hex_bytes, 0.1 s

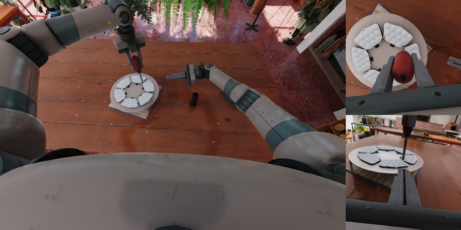R -28 612 557, -99 16 -5, -5 0 100, 2. L -198 510 546, -1 100 0, 89 1 45, 36. Base. Camera 708, 0 90 43, 100 0 0

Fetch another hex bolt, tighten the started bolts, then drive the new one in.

800800800800800800FFF800800800800800800FF9800800800
